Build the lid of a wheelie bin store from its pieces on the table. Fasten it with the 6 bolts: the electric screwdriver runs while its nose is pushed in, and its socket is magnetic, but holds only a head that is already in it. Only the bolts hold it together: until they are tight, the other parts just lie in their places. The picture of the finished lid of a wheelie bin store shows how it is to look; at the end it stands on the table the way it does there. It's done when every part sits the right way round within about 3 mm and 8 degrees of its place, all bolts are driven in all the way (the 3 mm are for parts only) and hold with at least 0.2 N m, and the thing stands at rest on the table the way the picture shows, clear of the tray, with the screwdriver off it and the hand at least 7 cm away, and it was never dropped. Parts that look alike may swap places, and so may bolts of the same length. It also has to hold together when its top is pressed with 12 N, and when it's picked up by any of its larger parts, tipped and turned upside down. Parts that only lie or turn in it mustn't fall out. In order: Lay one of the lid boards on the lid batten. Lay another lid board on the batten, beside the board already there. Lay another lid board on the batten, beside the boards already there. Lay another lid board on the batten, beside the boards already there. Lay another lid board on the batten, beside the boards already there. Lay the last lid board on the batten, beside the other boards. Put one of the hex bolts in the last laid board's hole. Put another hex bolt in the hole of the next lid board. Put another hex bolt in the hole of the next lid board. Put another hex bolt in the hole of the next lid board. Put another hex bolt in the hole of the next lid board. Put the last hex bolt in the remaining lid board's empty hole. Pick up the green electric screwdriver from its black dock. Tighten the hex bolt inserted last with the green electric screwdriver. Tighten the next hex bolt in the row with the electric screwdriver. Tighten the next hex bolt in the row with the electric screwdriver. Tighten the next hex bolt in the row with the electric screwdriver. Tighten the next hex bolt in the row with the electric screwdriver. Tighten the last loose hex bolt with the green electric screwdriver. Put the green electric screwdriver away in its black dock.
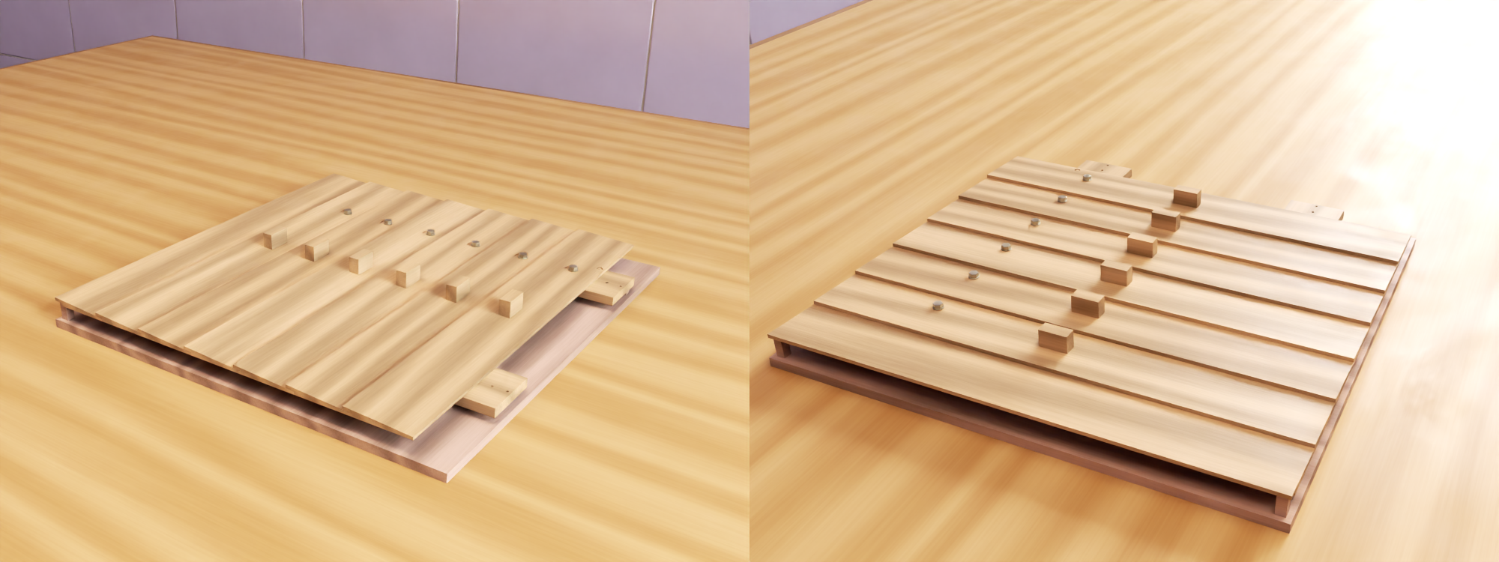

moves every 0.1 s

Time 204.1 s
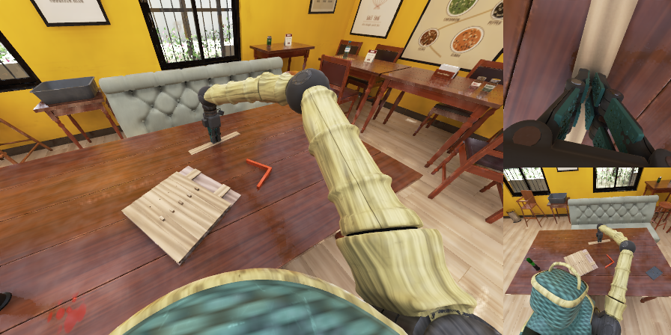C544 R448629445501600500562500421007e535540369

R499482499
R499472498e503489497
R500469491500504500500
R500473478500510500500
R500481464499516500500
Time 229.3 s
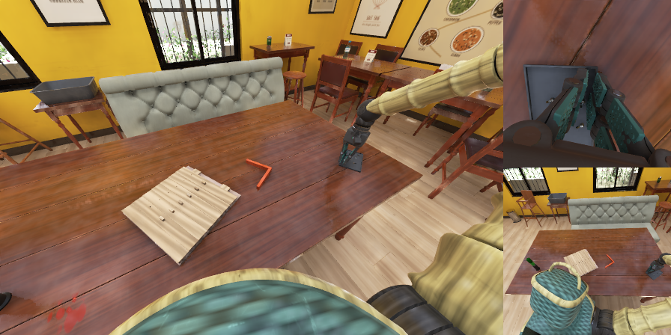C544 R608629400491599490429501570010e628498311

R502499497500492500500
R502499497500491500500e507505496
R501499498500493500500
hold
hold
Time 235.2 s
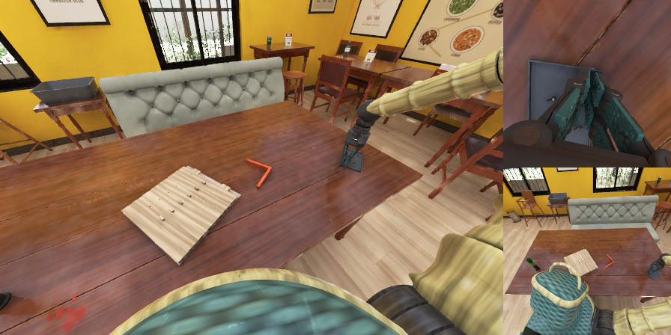C544 R609629399492599489422500562006e630500311

R497483499
R491471498499501501500
R482465497497502502500e496488491
R467470496494504504500
R454480495493505506500
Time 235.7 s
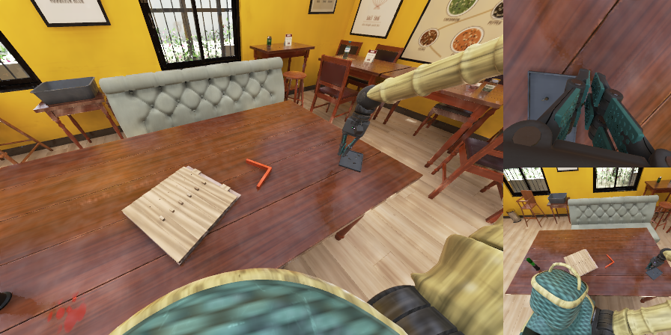C544 R599615398487598484425500566006e628494307

R446491495492506507500e488499513
R444496495492507508500
R445498494491507508500
R445499494492507508500e490506516
R444499493492507509500
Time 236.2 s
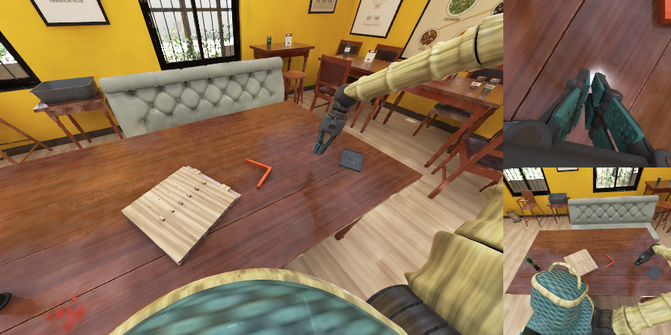C544 R572613396473593474432501574006e621494315

R445498492493507509500
R446497493493507509500e494507513
R446496493493507510500
R448497493493507510500
R448497493494507510500e496510513
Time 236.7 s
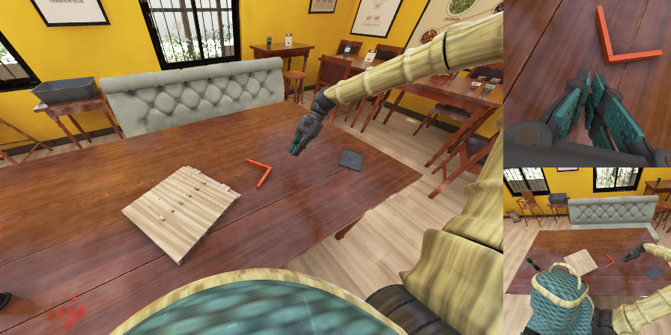C544 R541611392453582467443501582006e616497323

R447498492494507510500
R448499492494507510500
R448499493494507510500e498514515
R448499493495507510500
R449498493495507510500
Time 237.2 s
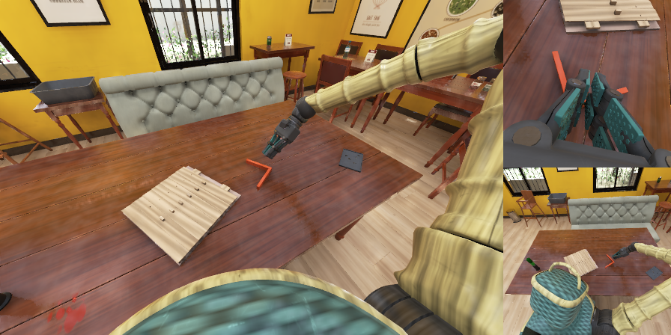C544 R516610389438571465452501588006e613502330

R447498493495507511500
R447499493495507511500e498521516
R448500493495508511500
R449501493496508511500
R448501493496508511500
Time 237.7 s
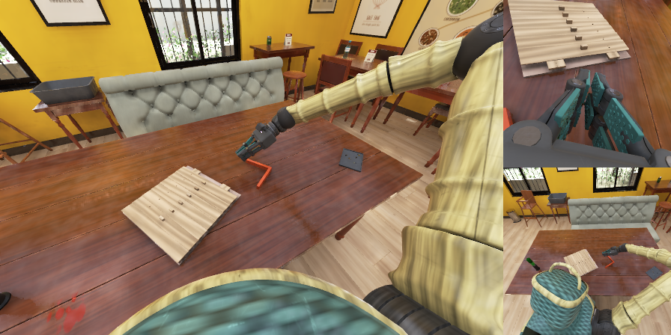C544 R487609386422555469463501593006e609511340

R448501492496507511500
R449501492497507511500e498535521
R450501491497508511500
R449501491497508512500
R449500491497508512500
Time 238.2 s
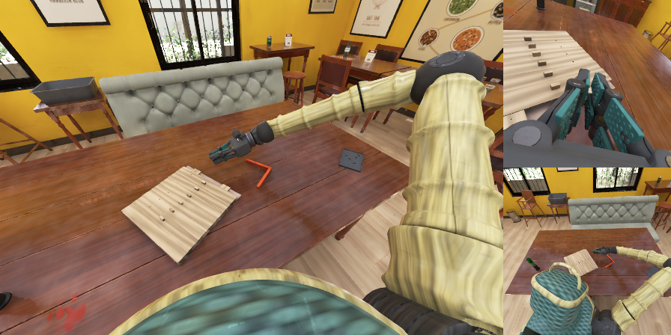C544 R459610382410537476474500597006e605529351

R449501492497508511500
R450502492498507511500
R454506493498507511500
R466516495499506508500
R481523497499504505500
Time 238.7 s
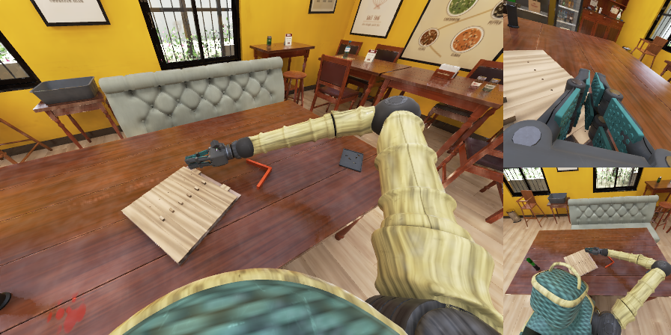C544 R435613379403520486485500599006e600556362

R491522498500502503500
R498517499
R500509499
hold
hold
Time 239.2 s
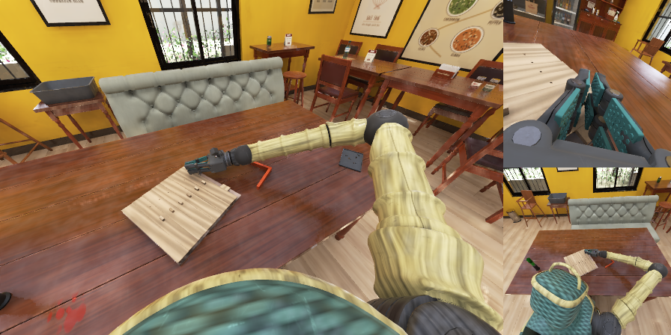C544 R433620378402517487487500599006e599567363

R500500500
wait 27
R500502500
R500503500
R500503500
R500503499
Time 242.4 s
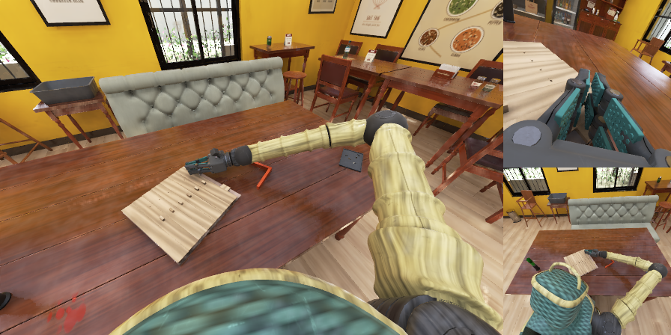C544 R433621378402517487487500599006e599567363

R500503499
R500502500
hold
R500501499
hold
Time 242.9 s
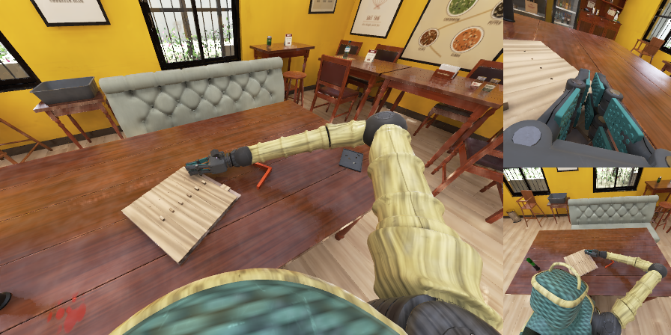C544 R433622378402517487487500599006e599568363

hold
R501501500
R500501500
R500502500
R500499500
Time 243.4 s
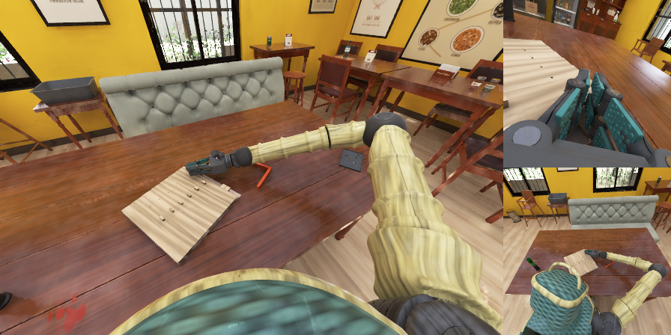C544 R433623378402517487487500599006e599569363

hold
hold
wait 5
R500501499
R500502499
R500503499
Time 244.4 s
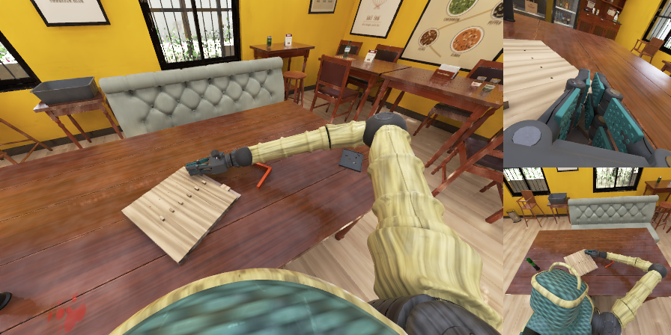C544 R433622378402517487487500599006e600569363

hold
R500500500
R500500500
R500501500
R499502500
R499502500
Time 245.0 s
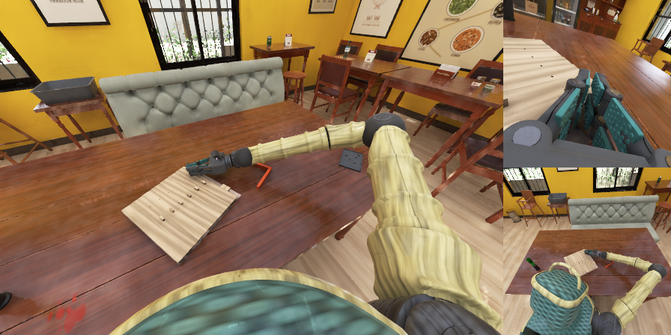C544 R433623378402517487487500599006e599569363

hold
R500502499
hold
R500502500
hold
R499502500
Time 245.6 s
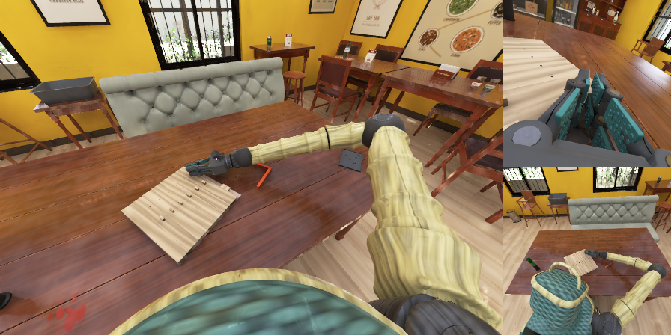C544 R433623378402517487487500599006e599570363

R500502501
hold
R501502501
R501502500
R500502499
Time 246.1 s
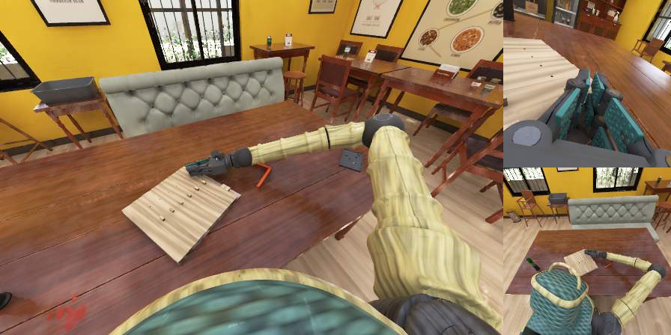C544 R433623378402517487487500599006e599570363

hold
hold
R500502499
R498502499
hold
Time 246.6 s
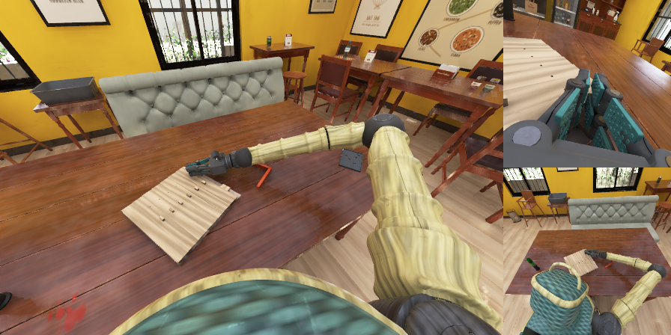C544 R433623378402517487487500599006e599570363

R498502500
R497502501
hold
R498502502
hold
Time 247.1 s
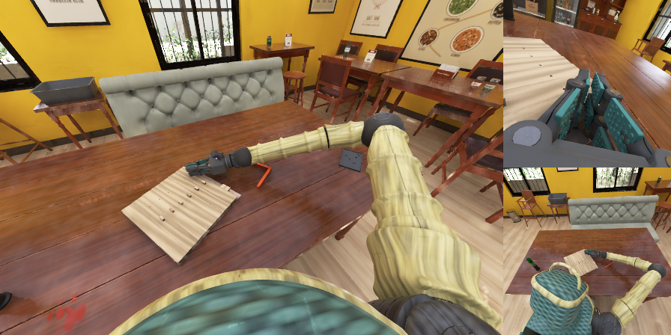C544 R433623379402517487487500599006e598569364

hold
R501502501
hold
R502502502
R503502501
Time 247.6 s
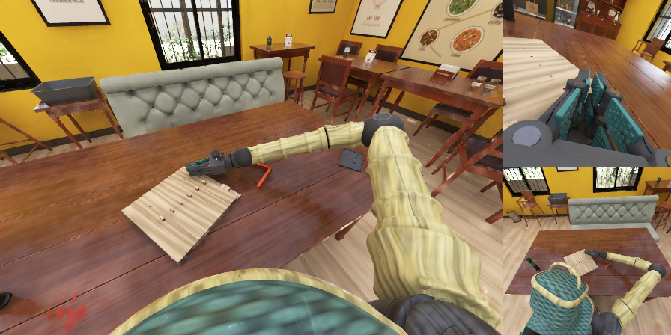C544 R433624379402517487487500599006e599569363

R503502500
R504502500
R505502499
R504502498
R502502497
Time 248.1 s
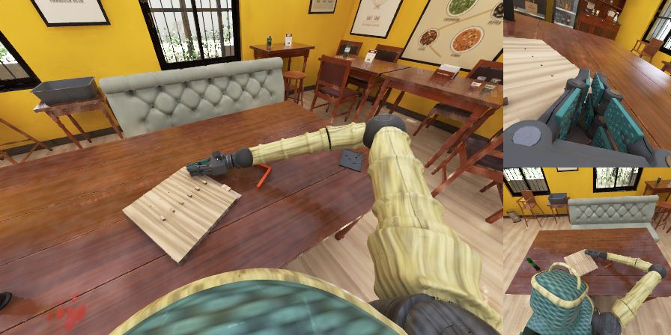C544 R434623378402517487487500599006e600570363

R500503498
R498503498
R497502497
R496502497
R495502498
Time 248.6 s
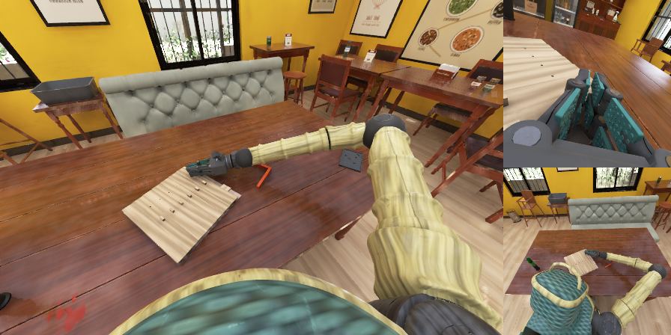C544 R433623378402517488487500599006e600570363

R494502497
hold
R496502498
R498502500
R499502500
R500502501
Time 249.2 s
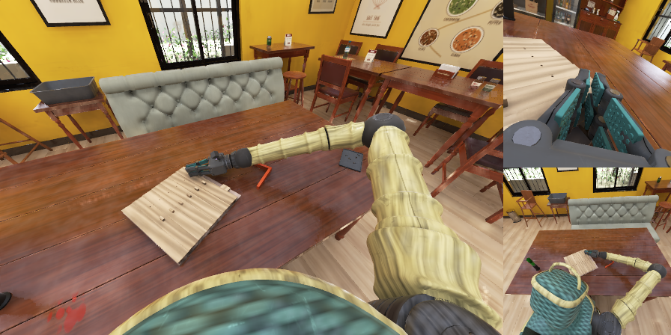C544 R433624378402517487487500599006e599569363

hold
R501502501
hold
R500502500
R499502501
hold
